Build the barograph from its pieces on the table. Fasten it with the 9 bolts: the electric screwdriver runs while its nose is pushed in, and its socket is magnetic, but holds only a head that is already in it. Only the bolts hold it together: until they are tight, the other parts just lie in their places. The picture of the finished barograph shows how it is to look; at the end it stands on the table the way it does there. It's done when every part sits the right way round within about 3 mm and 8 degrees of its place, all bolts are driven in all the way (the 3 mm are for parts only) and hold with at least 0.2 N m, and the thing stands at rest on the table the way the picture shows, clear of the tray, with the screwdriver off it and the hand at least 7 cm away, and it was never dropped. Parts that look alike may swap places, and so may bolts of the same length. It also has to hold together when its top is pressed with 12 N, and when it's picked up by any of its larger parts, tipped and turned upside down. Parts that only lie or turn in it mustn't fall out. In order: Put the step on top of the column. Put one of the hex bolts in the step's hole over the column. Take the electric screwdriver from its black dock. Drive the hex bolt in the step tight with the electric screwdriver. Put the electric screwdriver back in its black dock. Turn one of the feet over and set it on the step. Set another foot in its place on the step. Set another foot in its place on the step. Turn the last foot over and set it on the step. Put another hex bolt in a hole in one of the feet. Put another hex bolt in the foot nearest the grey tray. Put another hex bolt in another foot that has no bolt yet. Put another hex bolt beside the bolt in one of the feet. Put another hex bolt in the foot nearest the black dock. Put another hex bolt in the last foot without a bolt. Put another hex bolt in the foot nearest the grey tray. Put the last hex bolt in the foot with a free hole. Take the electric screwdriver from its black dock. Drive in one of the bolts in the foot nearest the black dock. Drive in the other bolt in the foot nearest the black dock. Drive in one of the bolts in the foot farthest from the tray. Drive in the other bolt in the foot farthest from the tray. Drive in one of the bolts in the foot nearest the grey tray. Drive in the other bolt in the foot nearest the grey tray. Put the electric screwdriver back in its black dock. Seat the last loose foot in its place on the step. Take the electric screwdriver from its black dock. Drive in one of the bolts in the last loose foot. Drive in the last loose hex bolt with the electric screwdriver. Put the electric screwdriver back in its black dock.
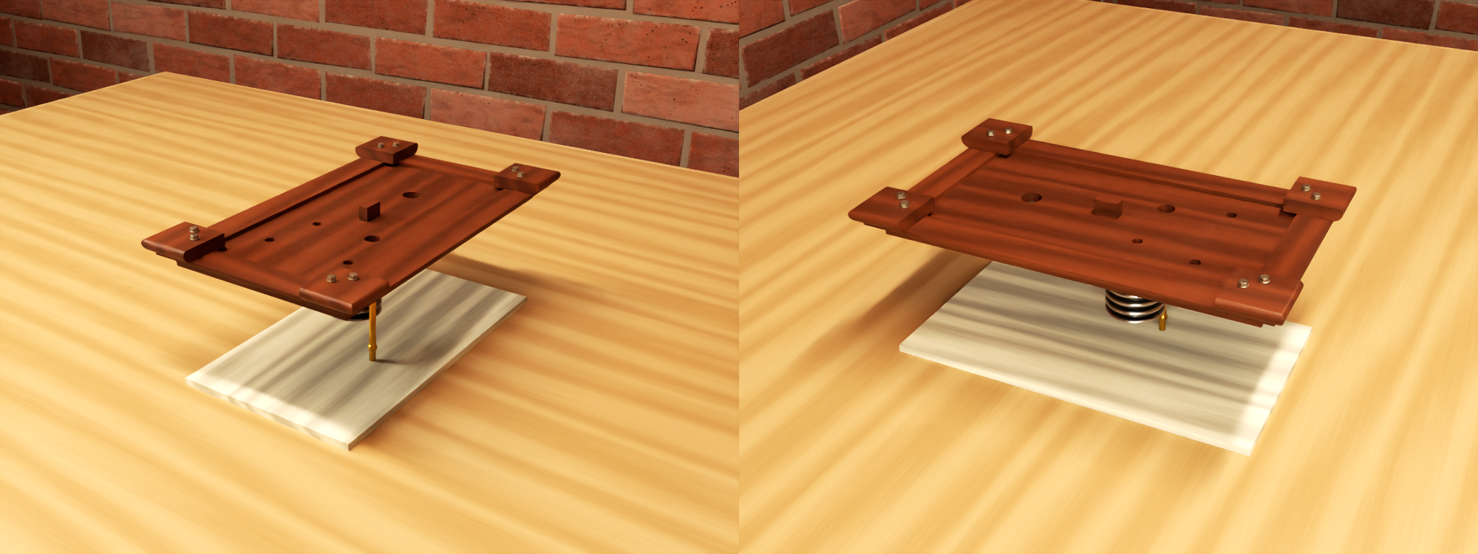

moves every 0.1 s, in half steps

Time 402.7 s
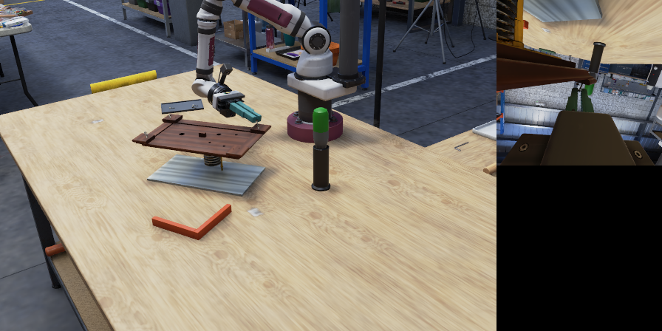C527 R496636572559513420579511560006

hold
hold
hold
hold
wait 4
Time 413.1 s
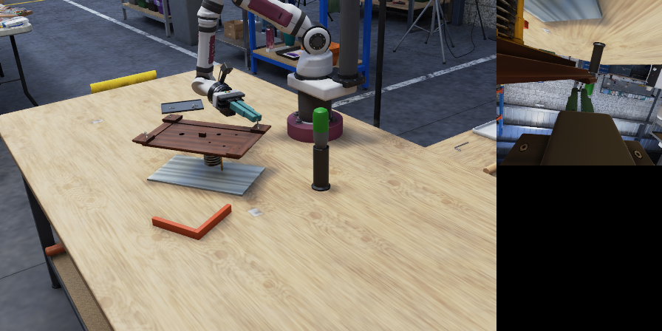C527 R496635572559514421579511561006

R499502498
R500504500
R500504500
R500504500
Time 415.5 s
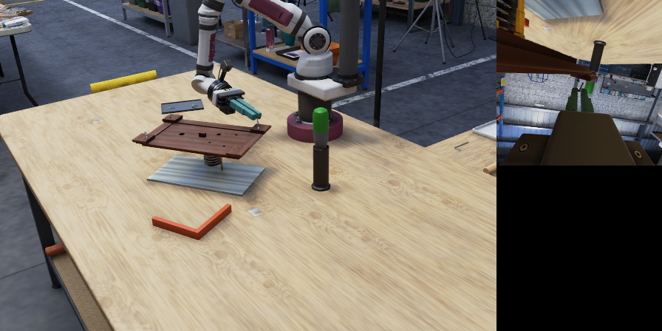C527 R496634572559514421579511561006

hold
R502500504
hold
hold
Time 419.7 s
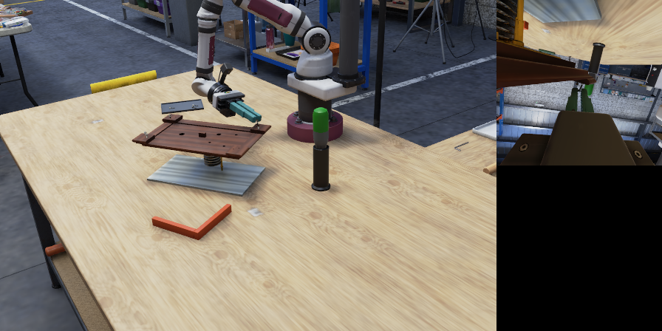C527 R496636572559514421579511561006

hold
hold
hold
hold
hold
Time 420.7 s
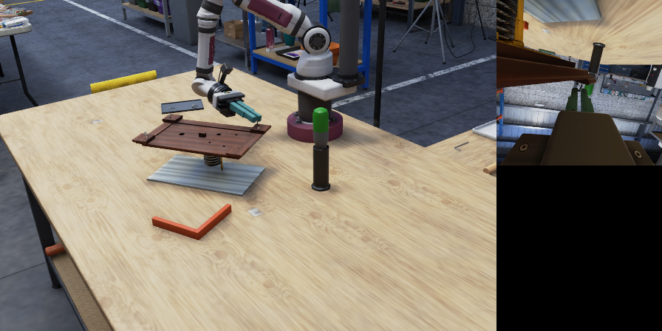C527 R496636572559514421579511561006

hold
hold
hold
hold
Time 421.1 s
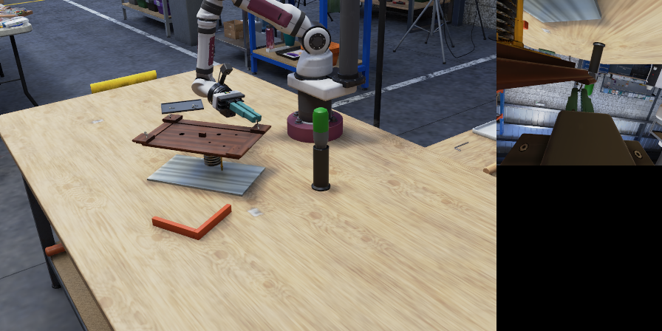C527 R496636572559513421579511561006

hold
hold
hold
hold
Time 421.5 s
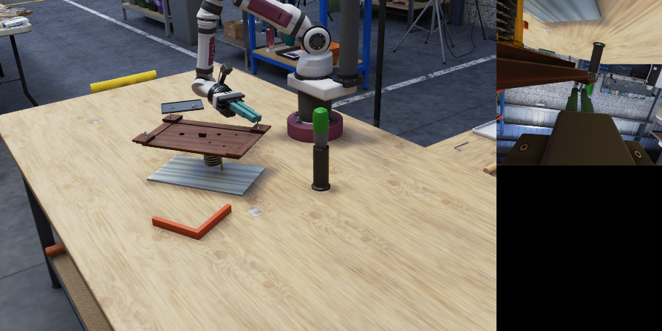C527 R496636572559513421579511561006

hold
hold
hold
hold
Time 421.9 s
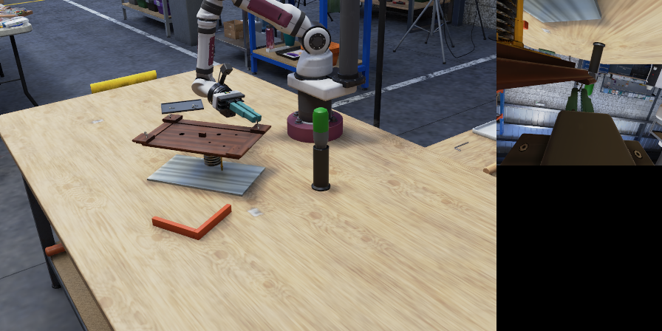C527 R496636572559513421579511561006

hold
R500502500
R499498498
R501496497
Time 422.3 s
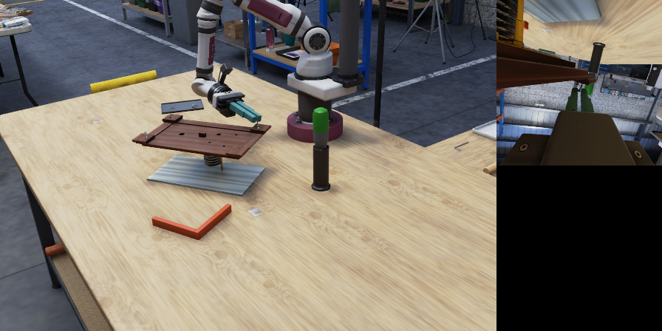C527 R496636572559514421579511561006

hold
R502500499
R500502500
R500504500
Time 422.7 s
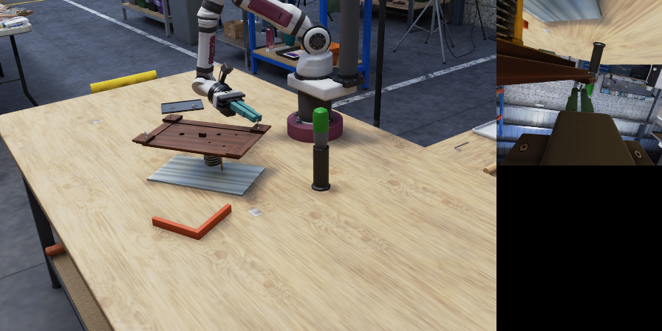C527 R496636572559514421579511561006

R500504500
R500504500
hold
hold
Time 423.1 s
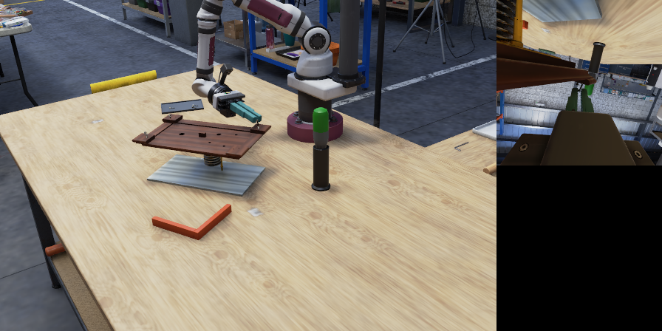C527 R496636572559513421579511561006

hold
hold
hold
hold
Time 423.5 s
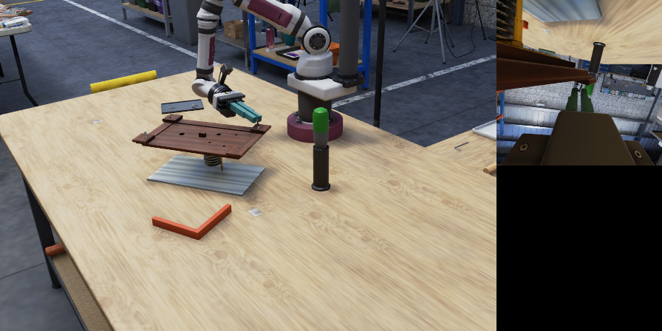C527 R496636572559513421579511561006

hold
hold
hold
hold
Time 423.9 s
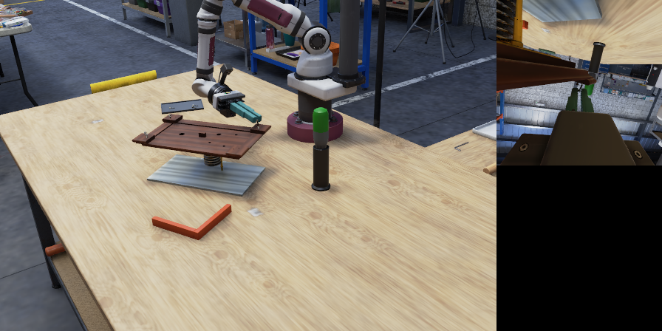C527 R496636572559513421579511561006

hold
hold
hold
R500502500
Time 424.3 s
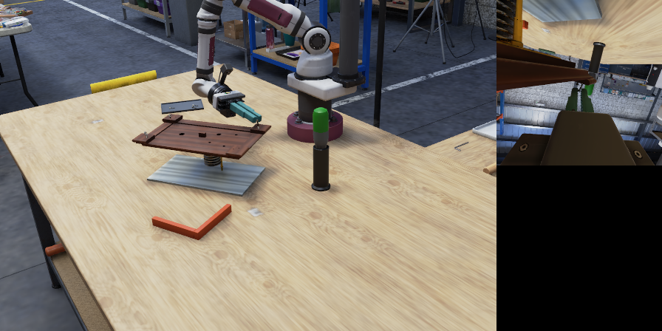C527 R496636572559513421579511561006

R501498502
R499496503
hold
hold
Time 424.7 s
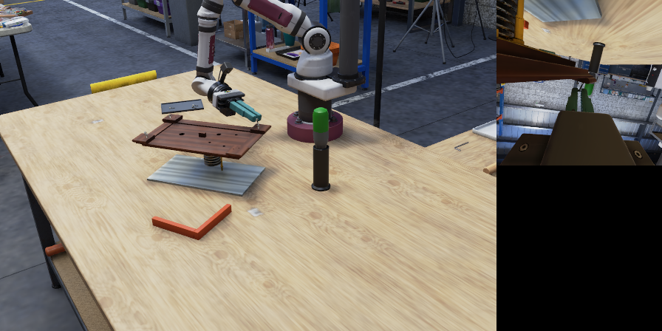C527 R496635572559514421579511561006

R500502500
R500504500
R499506498
R499506498
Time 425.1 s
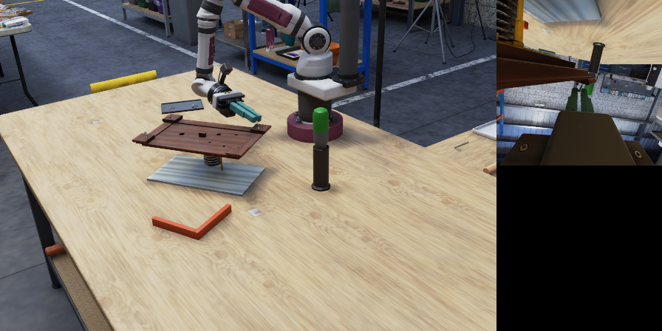C527 R496636572559514421579511561006

hold
hold
hold
hold
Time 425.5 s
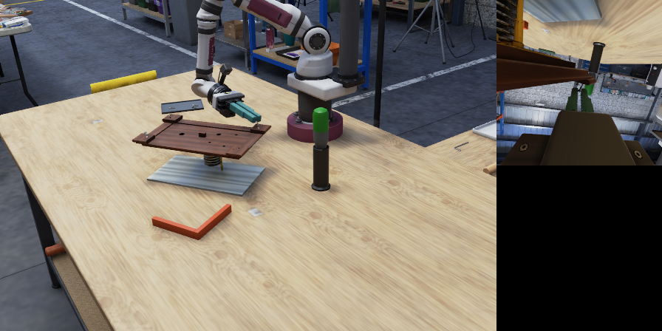C527 R496636572559513421579511561006

hold
hold
hold
hold
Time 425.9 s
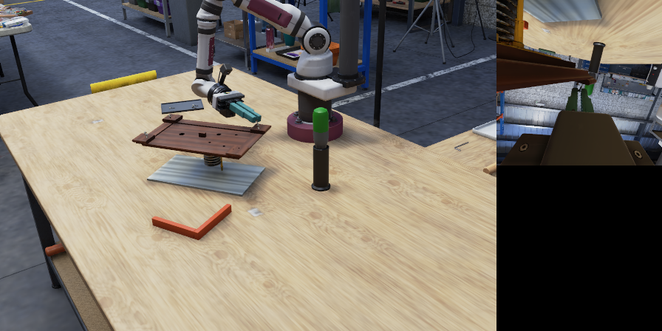C527 R496636572559513421579511561006

hold
hold
hold
hold
